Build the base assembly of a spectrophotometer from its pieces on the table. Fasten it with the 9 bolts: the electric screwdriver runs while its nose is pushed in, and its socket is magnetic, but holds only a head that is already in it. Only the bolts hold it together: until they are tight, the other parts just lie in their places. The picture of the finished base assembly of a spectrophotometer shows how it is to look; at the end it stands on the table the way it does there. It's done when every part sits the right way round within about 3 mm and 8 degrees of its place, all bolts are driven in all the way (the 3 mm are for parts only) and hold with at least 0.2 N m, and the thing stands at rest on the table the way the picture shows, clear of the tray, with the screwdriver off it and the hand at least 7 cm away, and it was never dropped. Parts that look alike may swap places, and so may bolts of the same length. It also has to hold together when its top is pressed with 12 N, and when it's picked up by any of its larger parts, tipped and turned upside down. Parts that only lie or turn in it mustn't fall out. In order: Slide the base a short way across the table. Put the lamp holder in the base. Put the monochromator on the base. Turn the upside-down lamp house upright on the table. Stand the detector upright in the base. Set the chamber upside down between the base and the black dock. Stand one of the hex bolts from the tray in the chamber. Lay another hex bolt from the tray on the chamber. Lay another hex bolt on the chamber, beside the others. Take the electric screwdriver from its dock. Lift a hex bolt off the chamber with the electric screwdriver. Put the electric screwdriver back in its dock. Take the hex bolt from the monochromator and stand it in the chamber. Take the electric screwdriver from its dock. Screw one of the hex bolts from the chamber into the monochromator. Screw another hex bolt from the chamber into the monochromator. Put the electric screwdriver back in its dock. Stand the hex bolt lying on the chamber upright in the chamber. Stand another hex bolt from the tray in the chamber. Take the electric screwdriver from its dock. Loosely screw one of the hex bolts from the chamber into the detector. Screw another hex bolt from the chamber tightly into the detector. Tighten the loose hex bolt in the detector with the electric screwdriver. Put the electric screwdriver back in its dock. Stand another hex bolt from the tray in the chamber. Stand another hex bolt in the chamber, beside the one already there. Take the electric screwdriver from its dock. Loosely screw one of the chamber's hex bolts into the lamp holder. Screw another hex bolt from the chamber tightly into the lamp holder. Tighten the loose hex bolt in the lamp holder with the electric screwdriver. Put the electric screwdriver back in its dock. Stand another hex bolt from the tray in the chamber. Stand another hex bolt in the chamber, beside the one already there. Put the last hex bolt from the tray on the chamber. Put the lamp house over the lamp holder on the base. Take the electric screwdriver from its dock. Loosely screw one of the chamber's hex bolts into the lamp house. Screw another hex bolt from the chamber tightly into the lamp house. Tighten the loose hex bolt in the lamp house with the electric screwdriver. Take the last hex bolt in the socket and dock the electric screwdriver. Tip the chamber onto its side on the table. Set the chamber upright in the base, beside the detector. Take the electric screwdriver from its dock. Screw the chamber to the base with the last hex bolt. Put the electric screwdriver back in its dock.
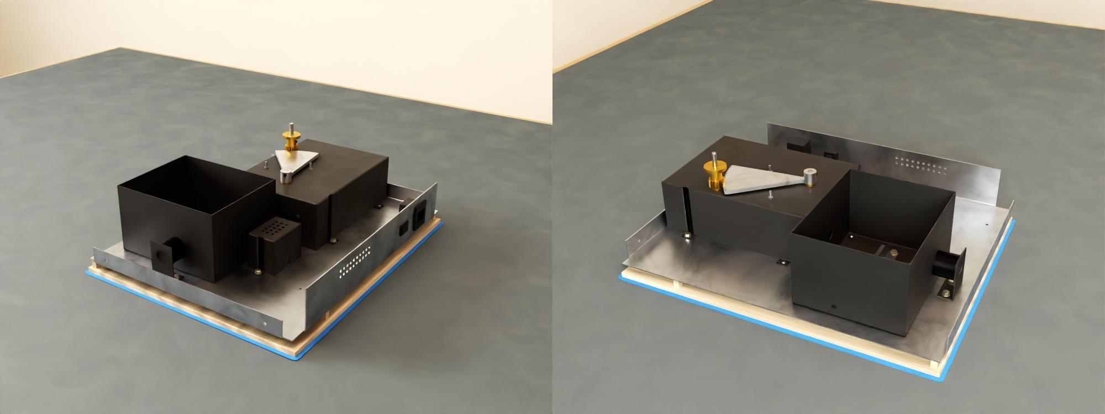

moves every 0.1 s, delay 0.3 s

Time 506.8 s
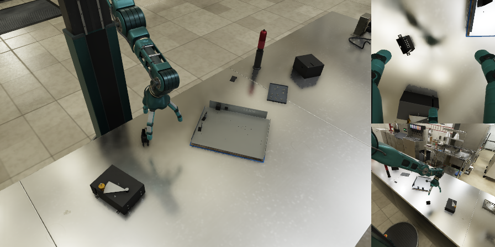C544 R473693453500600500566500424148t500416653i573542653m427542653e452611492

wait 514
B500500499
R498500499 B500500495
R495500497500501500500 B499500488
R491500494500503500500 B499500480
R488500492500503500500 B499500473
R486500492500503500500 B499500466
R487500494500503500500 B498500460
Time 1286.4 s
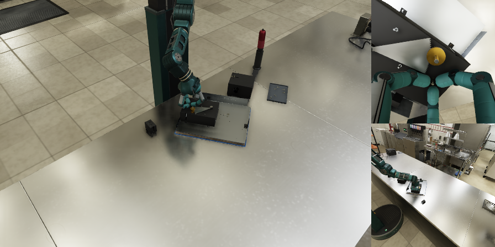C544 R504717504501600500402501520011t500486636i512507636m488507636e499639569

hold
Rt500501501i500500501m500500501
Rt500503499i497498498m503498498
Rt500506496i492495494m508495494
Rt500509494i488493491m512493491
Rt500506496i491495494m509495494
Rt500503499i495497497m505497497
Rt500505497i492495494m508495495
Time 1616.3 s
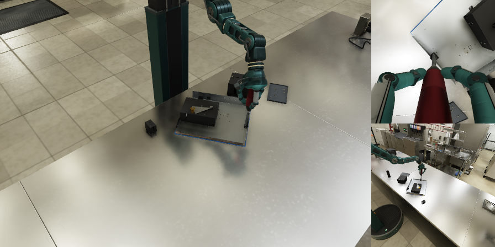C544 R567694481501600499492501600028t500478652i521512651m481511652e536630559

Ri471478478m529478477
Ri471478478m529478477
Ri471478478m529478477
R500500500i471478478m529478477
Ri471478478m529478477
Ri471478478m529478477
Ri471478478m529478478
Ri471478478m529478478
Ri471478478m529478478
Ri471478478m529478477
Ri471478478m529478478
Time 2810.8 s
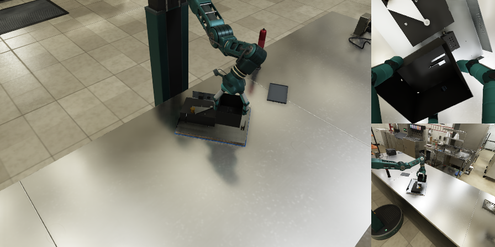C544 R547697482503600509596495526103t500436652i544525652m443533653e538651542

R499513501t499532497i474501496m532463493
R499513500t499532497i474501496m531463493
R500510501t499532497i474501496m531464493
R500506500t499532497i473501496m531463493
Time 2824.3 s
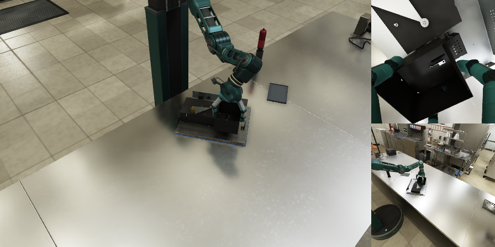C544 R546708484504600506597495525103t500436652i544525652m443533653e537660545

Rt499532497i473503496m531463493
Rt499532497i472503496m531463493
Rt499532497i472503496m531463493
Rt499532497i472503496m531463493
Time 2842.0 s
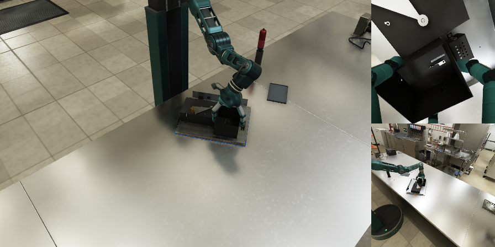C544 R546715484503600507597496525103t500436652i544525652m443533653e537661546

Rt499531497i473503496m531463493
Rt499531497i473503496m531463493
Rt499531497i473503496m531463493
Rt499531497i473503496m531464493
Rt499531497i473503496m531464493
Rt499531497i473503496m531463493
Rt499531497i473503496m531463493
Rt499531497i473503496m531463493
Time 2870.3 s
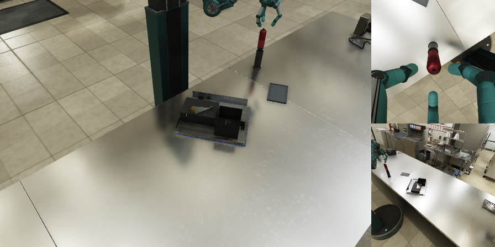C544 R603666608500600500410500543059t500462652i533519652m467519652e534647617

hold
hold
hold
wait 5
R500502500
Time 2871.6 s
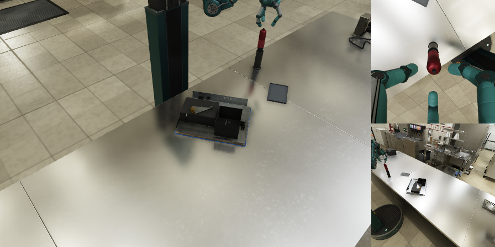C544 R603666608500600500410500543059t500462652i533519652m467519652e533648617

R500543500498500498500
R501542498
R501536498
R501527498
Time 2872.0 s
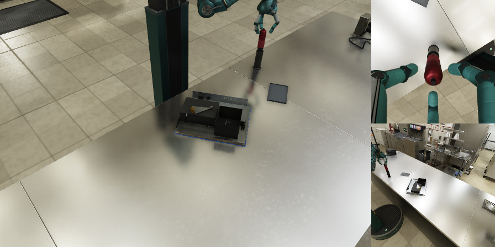C544 R602680609502600494410504543059t500462652i533519652m467519652e524650618

R501518499
R500510499
R500504500
R500501500
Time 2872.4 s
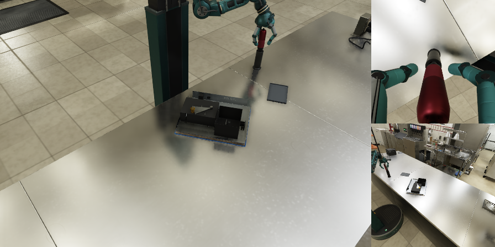C544 R603695608503600494410505543059t500462652i533519652m467519652e521651618

hold
hold
hold
hold
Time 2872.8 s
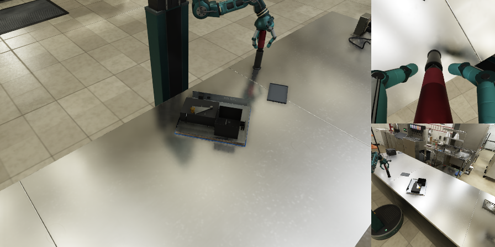C544 R603696608503600494410505543059t500462652i533519652m467519652e520651618

hold
hold
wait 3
R499501500501500500500
R499502500502500501500
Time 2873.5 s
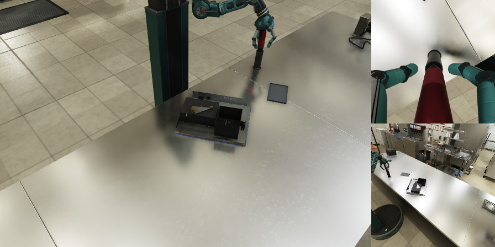C544 R603696608503600494410505543059t500462652i533519652m467519652e520651618

hold
R500500500501500500500
hold
hold
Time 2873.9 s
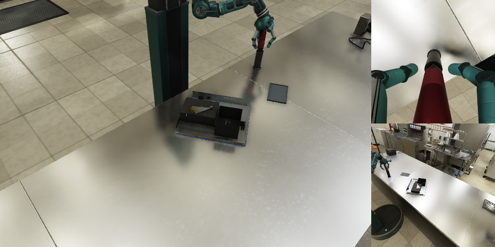C544 R603697608502600496410504543059t500462652i533519652m467519652e520651618

hold
hold
R500501499
R500502499
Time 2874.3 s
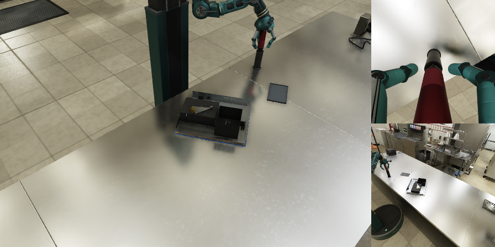C544 R603697608503600496410504543059t500462652i533519652m467519652e520651618

R499502500
hold
R500501500
R500502500
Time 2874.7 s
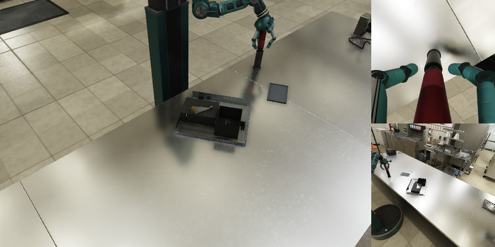C544 R603697608503600496410504543059t500462652i533519652m467519652e520651618

R500502500
R500503500
hold
R500503500
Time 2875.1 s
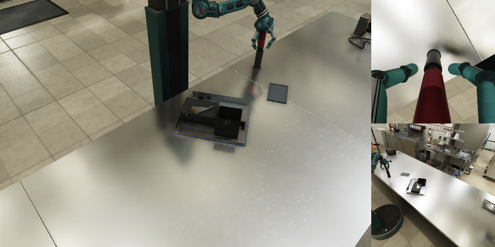C544 R603698608503600496410504543059t500462652i533519652m467519652e520651618

R499504500
R499504500
R500500500
hold
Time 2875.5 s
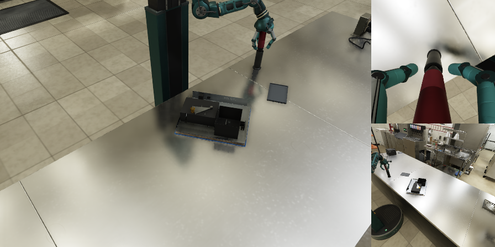C544 R603698608503600496410504543059t500462652i533519652m467519652e520651618

hold
hold
hold
hold
R499501500t500502500i498499500m502499500
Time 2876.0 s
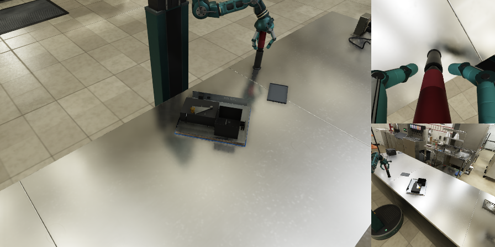C544 R603698608503600496410504543059t500462652i533519652m467519652e520651618

Rt500505500i496498500m504498500
hold
Rt500505500i496498500m504498500
Rt500504500i496498500m504498500
Rt500504500i496498500m504498500
Rt500504500i496498500m504498500
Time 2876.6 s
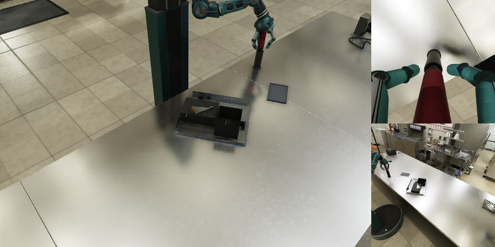C544 R603698608503600496410504543051t500467652i530517652m470517652e520651618

Rt500504500i496498500m504498500
Rt500504500i496498500m504498500
Rt500504500i496498500m504498500
Rt500504500i496498500m504498500
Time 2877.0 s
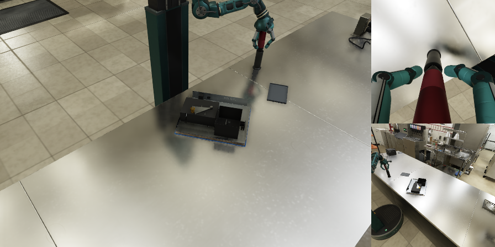C544 R603698608503600496410504543041t500472652i525515652m475515652e520651618

Rt500504500i496498500m504498500
Rt500501500i499500500m501500500
Rt500510496i487493494m513493494
Rt500520490i475486485m525486485
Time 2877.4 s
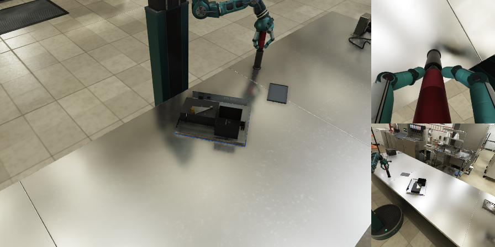C544 R603698608503600496410504543030t500477652i521512652m480512652e520651618

Rt500527485i467481477m533481477
hold
R499501500
Rm531482478
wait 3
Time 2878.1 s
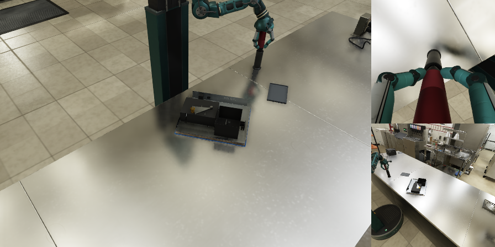C544 R603698608503600496410504543028t500478652i520511652m480511652e520651618

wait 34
R499497500
R499492501
R499482501
R500471502
R501460501500500500500
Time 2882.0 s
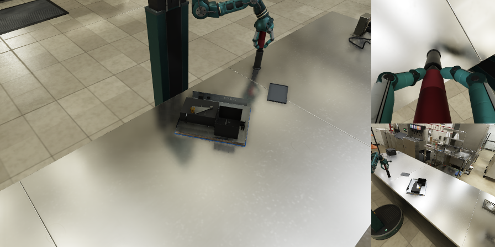C544 R602697608502600496410504543028t500478652i520511652m480511652e520651618

R501452500501500501500
R502448500502500502500
R502448498503500502500
R498458489502504502500
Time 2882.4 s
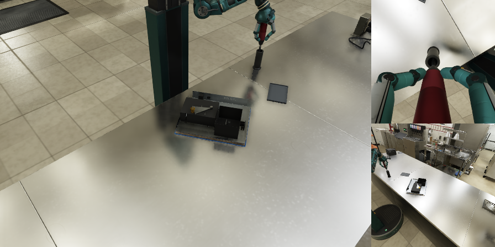C544 R602682608502600497410503543028t500478652i520511652m480511652e524650618

R493473479501510502500
R488487469501515501500
R485496462500517500500
R483500460499518500500
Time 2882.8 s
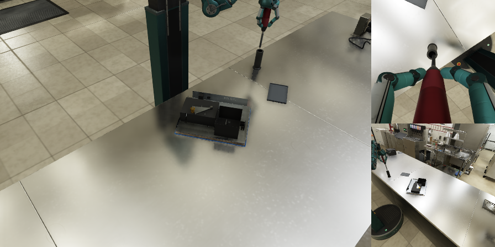C544 R601665604499600499413500549028t500478652i520511652m480511652e534648616

R483502460500519501500
R483502461500519501500
R484501461499519500500
R484501461499519500500
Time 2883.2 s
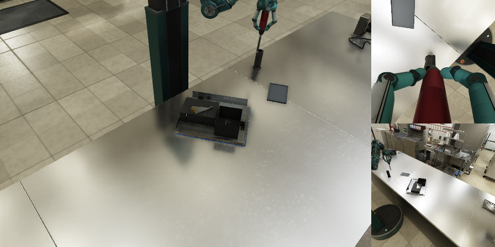C544 R594665588499600500429499570028t500478652i520511652m480511652e532648612

R484501461499519500500
R484501461499519501500
R484501462499519501500
R484502461499519500500
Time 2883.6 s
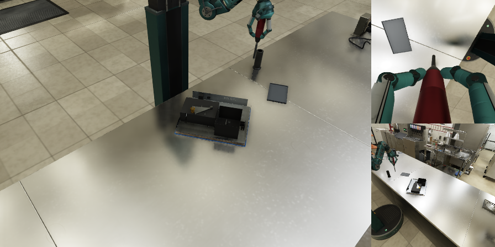C544 R586666571499600501452499588028t500478652i520511652m480511652e530648608

R484501460499518500500
R484501461499518500500
R483501461499519501500
R484501461499519501500
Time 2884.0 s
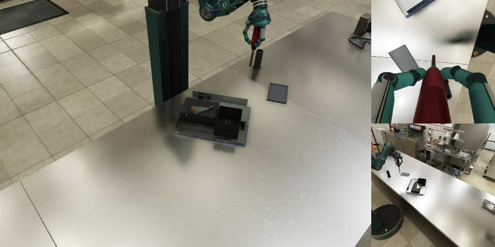C544 R579667554499600501478499598028t500478651i520511652m480511652e531647602

R485501461499519500500
R485501461499519500500
R484500461499519501500
R484500461499519501500
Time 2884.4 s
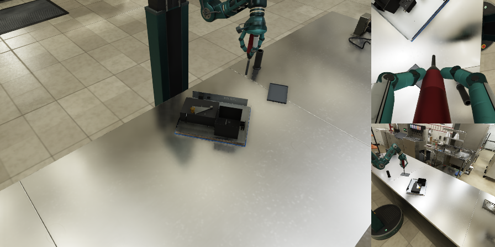C544 R572668537499600501506499600028t500478651i520511652m480511652e533644594

R484500461499518500500
R484501462499518500500
R484501462499519500500
R484500462499519500500
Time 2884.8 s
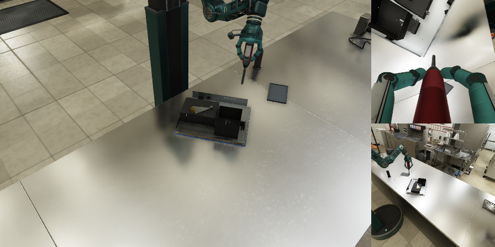C544 R564669520498600501534500594028t500478651i520511652m480511652e535640584

R484500461499519500500
R485501463500518501500
R485501465500517501500
R488500471499514500500
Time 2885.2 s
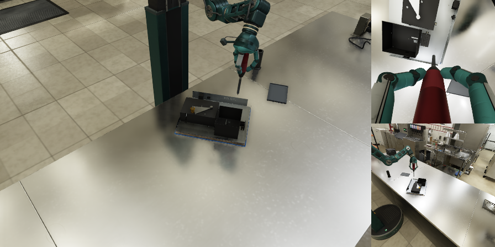C544 R557670504498600501559500581028t500478651i520511652m480511652e536632572

R491499479499510500500
R495498489499506500500
hold
hold
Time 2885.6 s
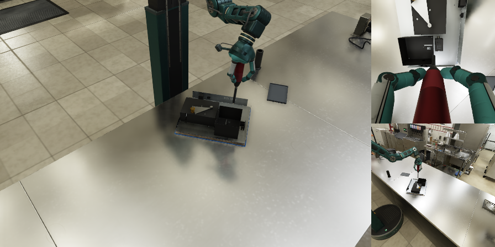C544 R551671491498600502575500566028t500478651i520511652m480511652e537623561

Rt500525487
hold
hold
hold
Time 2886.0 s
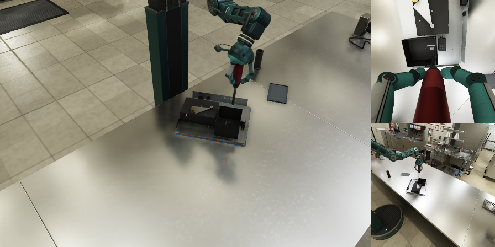C544 R551671490498600501576501565028t500478651i520511652m480511652e537622560

hold
hold
hold
hold
hold
